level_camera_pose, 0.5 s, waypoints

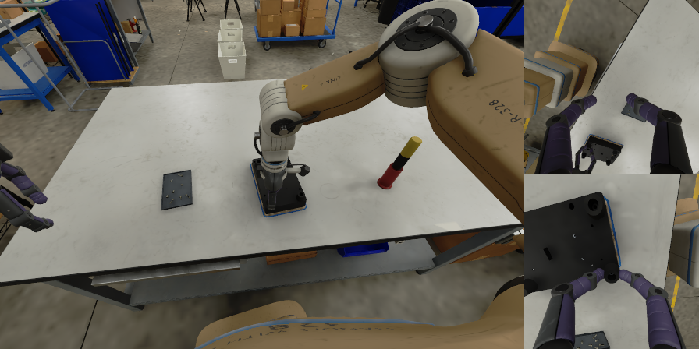R 27 516 339, -1 100 0, -3 0 -100, 19, tips 0 -18 146, 0 18 146. L -370 312 183, 0 100 0, -65 0 76, 44, tips 0 30 146, 0 -30 146. Base. Head -15 50. Camera 589, 0 77 64, 100 0 0
R507629335499600500497500400019t500500500i500500500 L408578296500600500435500576044t500500500i500500500 B500500500 E500500

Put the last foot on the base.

R507631335499600500497500400004t500505499i500493498 Lt500501500 E501500
